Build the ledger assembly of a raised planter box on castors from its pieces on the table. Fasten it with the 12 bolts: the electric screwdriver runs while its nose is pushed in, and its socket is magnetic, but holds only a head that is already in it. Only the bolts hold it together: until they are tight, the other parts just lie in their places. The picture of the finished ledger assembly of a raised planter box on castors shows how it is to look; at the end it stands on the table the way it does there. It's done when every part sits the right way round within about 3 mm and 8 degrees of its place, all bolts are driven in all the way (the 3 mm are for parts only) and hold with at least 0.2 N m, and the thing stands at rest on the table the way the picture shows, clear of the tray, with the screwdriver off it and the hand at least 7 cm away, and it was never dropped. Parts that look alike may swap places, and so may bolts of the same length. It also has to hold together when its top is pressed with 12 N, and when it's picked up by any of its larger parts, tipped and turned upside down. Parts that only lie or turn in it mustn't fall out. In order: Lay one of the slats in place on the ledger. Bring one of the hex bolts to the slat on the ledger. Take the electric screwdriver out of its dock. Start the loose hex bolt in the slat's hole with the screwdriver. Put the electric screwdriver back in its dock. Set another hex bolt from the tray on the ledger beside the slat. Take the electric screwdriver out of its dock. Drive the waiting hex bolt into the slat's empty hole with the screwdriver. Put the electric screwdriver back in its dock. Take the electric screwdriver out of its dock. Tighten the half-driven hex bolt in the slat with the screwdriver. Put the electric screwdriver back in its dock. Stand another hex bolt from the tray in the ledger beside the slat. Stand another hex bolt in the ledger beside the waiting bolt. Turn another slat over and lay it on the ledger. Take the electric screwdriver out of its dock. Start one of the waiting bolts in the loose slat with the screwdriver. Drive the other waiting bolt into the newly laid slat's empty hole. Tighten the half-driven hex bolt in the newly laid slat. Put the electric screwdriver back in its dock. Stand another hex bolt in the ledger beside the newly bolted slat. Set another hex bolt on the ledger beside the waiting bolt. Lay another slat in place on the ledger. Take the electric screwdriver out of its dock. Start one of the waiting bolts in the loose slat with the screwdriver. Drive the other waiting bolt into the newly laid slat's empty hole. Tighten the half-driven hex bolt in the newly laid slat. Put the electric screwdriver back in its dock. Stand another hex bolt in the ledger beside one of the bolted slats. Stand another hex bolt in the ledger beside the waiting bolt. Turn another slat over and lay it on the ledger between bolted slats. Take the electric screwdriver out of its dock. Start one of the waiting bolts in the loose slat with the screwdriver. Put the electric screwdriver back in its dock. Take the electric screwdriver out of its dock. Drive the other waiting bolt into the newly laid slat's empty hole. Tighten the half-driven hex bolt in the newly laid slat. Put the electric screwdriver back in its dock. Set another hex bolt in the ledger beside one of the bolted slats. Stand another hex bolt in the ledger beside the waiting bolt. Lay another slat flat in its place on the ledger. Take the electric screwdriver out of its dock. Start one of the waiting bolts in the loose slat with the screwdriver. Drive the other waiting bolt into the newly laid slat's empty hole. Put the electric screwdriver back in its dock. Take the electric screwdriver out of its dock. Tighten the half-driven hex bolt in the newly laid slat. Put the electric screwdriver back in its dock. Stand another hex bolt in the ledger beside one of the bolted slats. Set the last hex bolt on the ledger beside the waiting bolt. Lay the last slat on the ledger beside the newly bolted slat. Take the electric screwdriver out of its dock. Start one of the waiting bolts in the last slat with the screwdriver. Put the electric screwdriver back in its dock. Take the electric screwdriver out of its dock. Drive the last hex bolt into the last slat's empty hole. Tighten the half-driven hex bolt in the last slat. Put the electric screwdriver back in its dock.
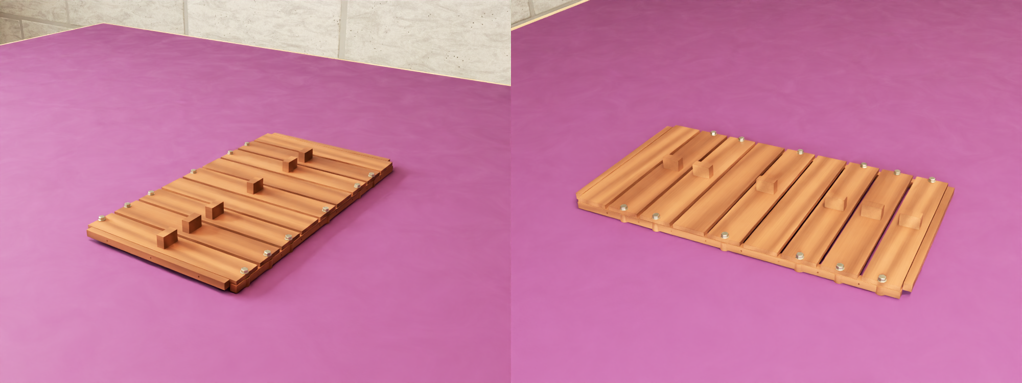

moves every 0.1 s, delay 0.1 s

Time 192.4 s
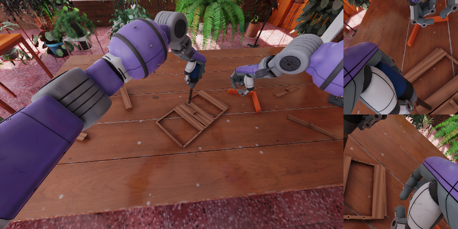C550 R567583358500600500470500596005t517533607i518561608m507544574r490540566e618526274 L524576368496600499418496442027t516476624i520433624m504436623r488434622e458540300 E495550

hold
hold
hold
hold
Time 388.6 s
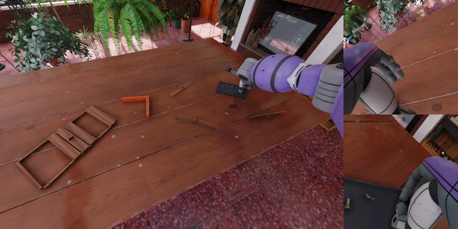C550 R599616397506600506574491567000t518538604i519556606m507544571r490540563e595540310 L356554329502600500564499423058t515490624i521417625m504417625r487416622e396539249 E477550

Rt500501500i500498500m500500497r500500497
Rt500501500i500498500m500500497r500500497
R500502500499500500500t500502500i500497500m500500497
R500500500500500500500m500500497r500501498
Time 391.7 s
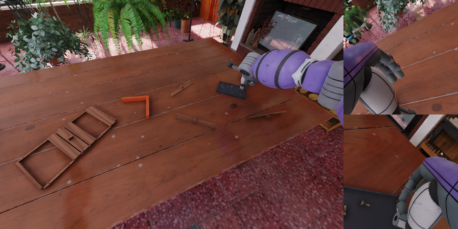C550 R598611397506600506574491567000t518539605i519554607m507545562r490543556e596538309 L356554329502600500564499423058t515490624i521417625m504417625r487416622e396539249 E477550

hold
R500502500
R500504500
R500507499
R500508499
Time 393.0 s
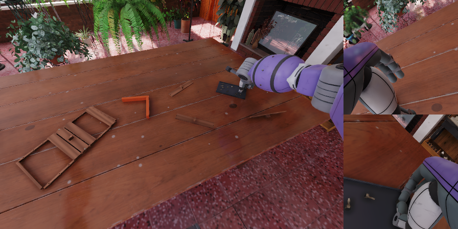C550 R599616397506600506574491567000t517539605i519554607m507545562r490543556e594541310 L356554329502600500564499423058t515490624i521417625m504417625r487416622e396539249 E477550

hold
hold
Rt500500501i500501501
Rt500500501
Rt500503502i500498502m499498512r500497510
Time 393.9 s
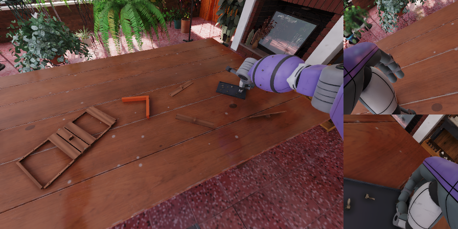C550 R599615397506600506574491567000t517540606i519554608m506543574r490540565e595541310 L356554329502600500564499423058t515490624i521417625m504417625r487416622e396539250 E477550

R500503500i501497497m500500497r500500497
R500502500i501496498m500500497
R500501500m500500497r500500497
R500500500m500500497r500500497
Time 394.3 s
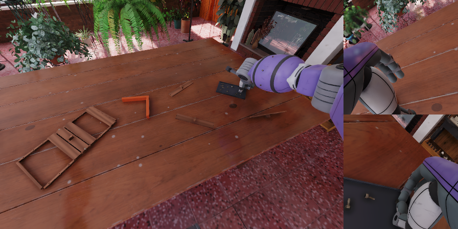C550 R599616397506600506574491567000t518540605i519553607m506543571r490540563e595541310 L356554329502600500564499423058t515490624i521417625m504417625r487416622e396539249 E477550

R500499500t500504498m500500497
Rm500500497r500501497
R500499500m500500497
R500498500m500500497r500501497
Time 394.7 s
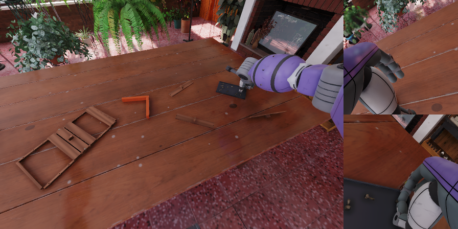C550 R598615397506600506574491567000t518540605i520553607m506544567r490541559e595540310 L356554329502600500564499423058t515490624i521417625m504417625r487416622e396539249 E477550

R500495500m500500497
R501493500m500501498r500501498
R500493500
R500492501m500501499r500501499
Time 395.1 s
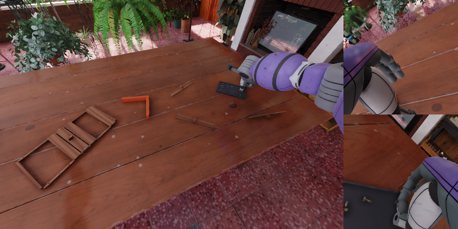C550 R599613397506600506574491567000t517540605i520553607m506544563r490542556e595540309 L356554329502600500564499423058t515490624i521417625m504417625r487416622e396539249 E477550

R500492501
R500494500t501503499
hold
R500499500
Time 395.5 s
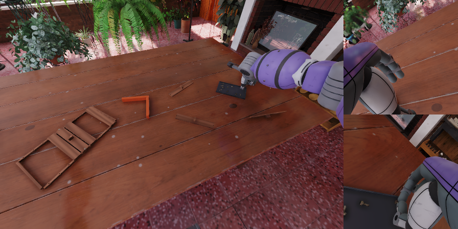C550 R599610397506600506574491567000t517540605i520553607m506545563r490543556e596538309 L356554329502600500564499423058t515490624i521417625m504417625r487416622e396539249 E477550

hold
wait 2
R499498500
R496492500
R489487500500499500500
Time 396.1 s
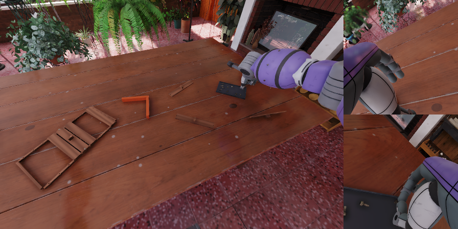C550 R598610397506600506574491567000t518540605i520553607m506545563r490543556e596538309 L356554329502600500564499423058t515490624i521417625m504417625r487416622e396539249 E477550

R474488501500498500500
R460493503500497500500e489496509
R451495504500496500500
R449494503500496500500
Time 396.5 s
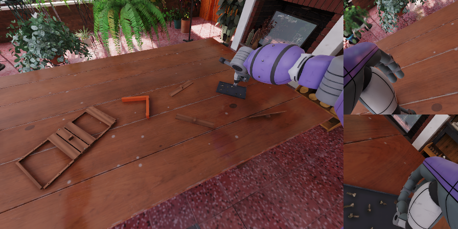C550 R585605398506600506572491569000t518540605i520553607m506545563r490543556e595536311 L356554329502600500564499423058t515490624i521417625m504417625r487416622e396539249 E477550

R449494502499497500500
R449494501499497500500
R448495499499496500500
R449496497500496500500e477499511
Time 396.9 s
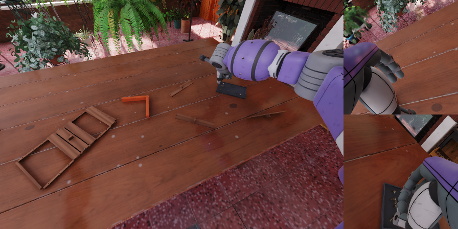C550 R563602398506600506568492573000t518540605i520553607m506545563r490543556e586537316 L356554329502600500564499423058t515490624i521417625m504417625r487416622e396539249 E477550

R451496495500497500500
R449497493500496501500
R450499492500496501500
R452500490499496500500e474501508
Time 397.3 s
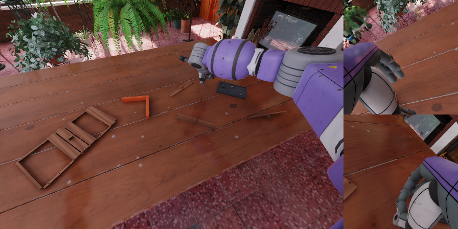C550 R542601396505600506564492577000t518540605i520553607m506545563r490543556e576538320 L356554329502600500564499423058t515490624i521417625m504417625r487416622e396539249 E477550

R453499485499496500500
R456497481500497500500
R454498478500497500500
R453498478499497500500e475501504
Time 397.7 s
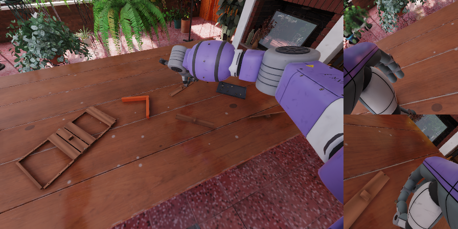C550 R522600389505600506560492580000t518540605i520553607m506545563r490543556e566539323 L356554329502600500564499423058t515490624i521417625m504417625r487416622e396539249 E477550

R453497477499496500500
R456495477500497500500
R457495475500497501500e474500501
R457495472499497501500
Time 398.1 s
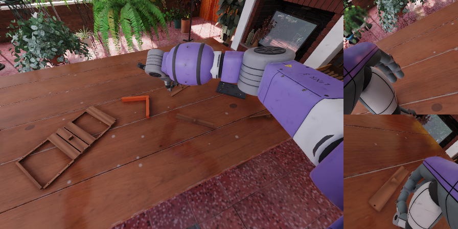C550 R502599379504600506556493583000t518540605i520553607m506545563r490543556e556539324 L356554329502600500564499423058t515490624i521417625m504417625r487416622e396539249 E477550

R459496472499497500500
R460499472499497500500
R460498472500497500500e471500498
R463497473500497500500
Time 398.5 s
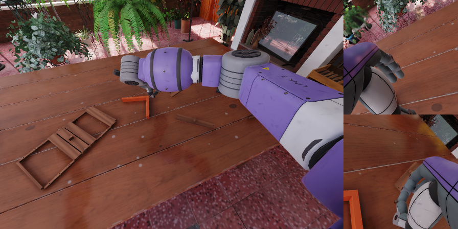C550 R484598367503600505552494585000t518540605i520553607m506545563r490543556e544541324 L356554329502600500564499423058t515490624i521417625m504417625r487416622e396539249 E477550

R470496478500497500500
R479497486
R489500493
hold
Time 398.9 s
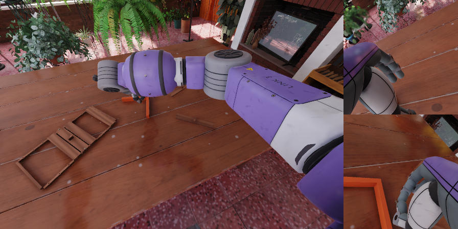C550 R474596359503600506549493587000t518540605i520553607m506545563r490543556e534540322 L356554329502600500564499423058t515490624i521417625m504417625r487416622e396539249 E477550

R500500500
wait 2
R500500500 B500501500
B500504500
B500507500
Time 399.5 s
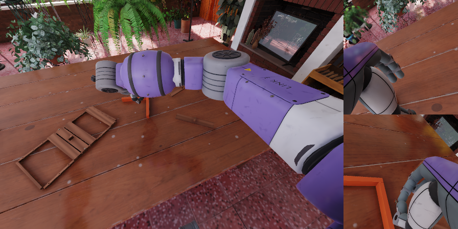C550 R472596358503600506549494587000t518540605i520553607m506545563r490543556e533541322 L356554329502600500564499423058t515490624i521417625m504417625r487416622e396539249 E477550

B500511499
B500514499
B500518499
B500521500
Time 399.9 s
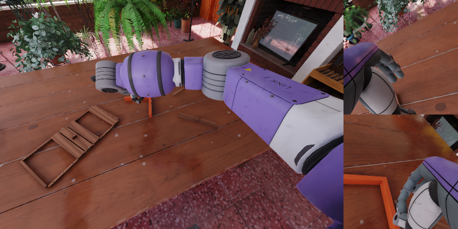C550 R472596358503600505549494587000t518540605i520553607m506545563r490543556e532541322 L356554329502600500564499423058t515490624i521417625m504417625r487416622e396539249 E477550

B501524499
B501527499
B500530499
B500532499
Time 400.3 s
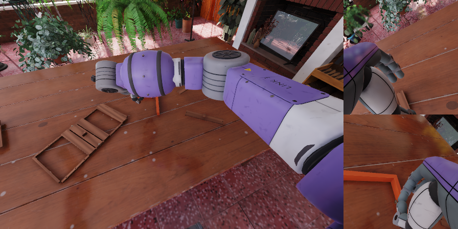C550 R472596358503600506549494587000t518540605i520553607m506545563r490543556e533541322 L356554329502600500564499423058t515490624i521417625m504417625r487416622e396539249 E477550

B500533498
Rt501503499 B501536498
B501537499
B501538499
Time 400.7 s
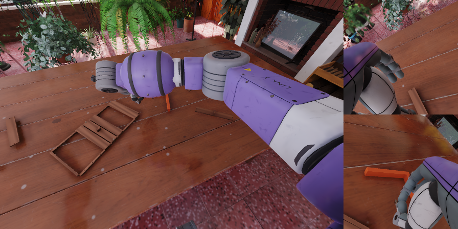C550 R472596358503600506549494587000t518540606i520553607m506545563r490543556e532541322 L356554329502600500564499423058t515490624i521417625m504417625r487416622e396539249 E477550

B500539498
Rt501503498 B500540498
B500539499
B501539499
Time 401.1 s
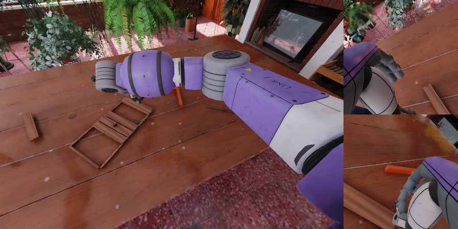C550 R472596358503600506549494587000t518541606i520553608m506545563r490543556e533541322 L356554329502600500564499423058t515490624i521417625m504417625r487416622e396539249 E477550

B501539498
B501537498
B500537499
B500535499
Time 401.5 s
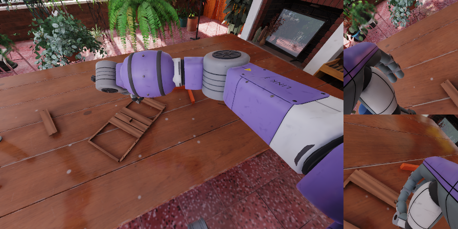C550 R473596358503600506549494587000t518540606i520553608m506545563r490543556e531540321 L356554329502600500564499423058t515490624i521417625m504417625r487416622e394539249 E477550

B500534499
B500531499
B501527499
B501525499
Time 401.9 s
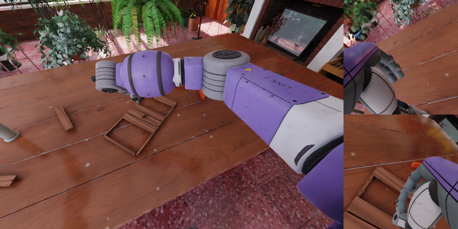C550 R473596358503600506549494587000t518540606i520553608m506545563r490543556e531541321 L356554329502600500564499423058t515490624i521417625m504417625r487416622e395539249 E477550

B500522499
B500519499
B500517499
B500513499
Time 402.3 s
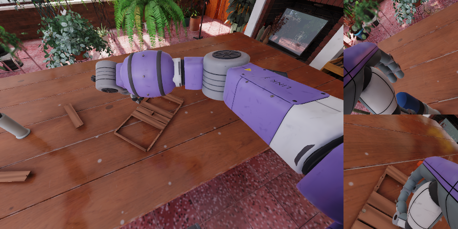C550 R473596359503600506549494587000t518540606i520553608m506545563r490543556e533541322 L356554329502600500564499423058t515490624i521417625m504417625r487416622e396539249 E477550

B500509500
B500505500
hold
hold
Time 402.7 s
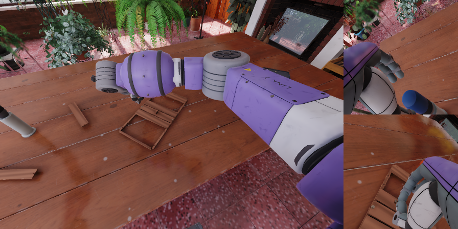C550 R473596358503600506549494587000t518540606i520553608m506545563r490543556e533541322 L356554329502600500564499423058t515490624i521417625m504417625r487416622e396539249 E477550

hold
hold
hold
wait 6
R500498500
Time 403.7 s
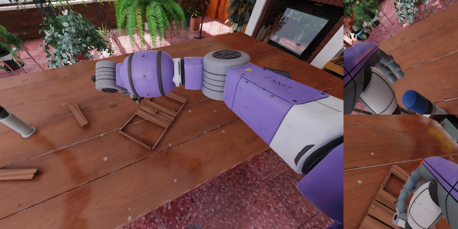C550 R472596358503600506549494587000t518540606i520553608m506545563r490543556e533541322 L356554329502600500564499423058t515490624i521417625m504417625r487416622e396539249 E477550

R500495499
R500502499
R500521498
R500533498
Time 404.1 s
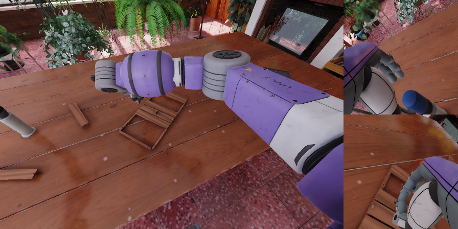C550 R472597358503600506549494587000t518540605i520553607m506545563r490543556e533540322 L356554329502600500564499423058t515490624i521417625m504417625r487416622e396539249 E477550

R499530498500499500500
R499519498
hold
R500502500
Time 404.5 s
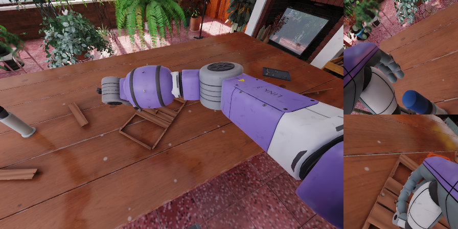C550 R472608357503600505549494587000t518540605i520553607m506545563r490543556e532547320 L356554329502600500564499423058t515490624i521417625m504417625r487416622e396539249 E477550

hold
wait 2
R500501500
R500503499
R500505499
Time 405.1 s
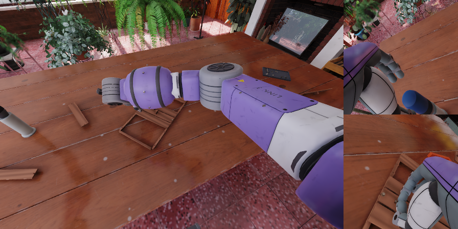C550 R472608357503600506549494587000t518540605i520553607m506545563r490543556e532547320 L356554329502600500564499423058t515490624i521417625m504417625r487416622e396539249 E477550

R499506499
R499506499
R500506498
R500505499
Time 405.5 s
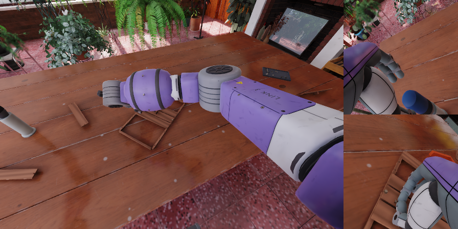C550 R472610357503600506549494587000t518540605i520553607m506545563r490543556e531548319 L356554329502600500564499423058t515490624i521417625m504417625r487416622e396539249 E477550

R500505499e499499500
R500504500t500502499i500498498
Rt500501500i500499500
Rt500499500i500501500
